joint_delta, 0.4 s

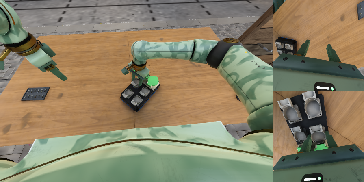R joints 83 20 -94 92 109 -94 -33, 449 -37 91, -9 8 -99, 71 70 0, 46. L joints 111 67 -98 121 132 -110 44, 411 301 256, 0 0 -100, 72 70 0, 59. Torso joints 312. Base. Camera 139 -6 567, 45 -4 -89, -9 -100 0

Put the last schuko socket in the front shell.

R502494492498488496511490 L500499500499500500500500
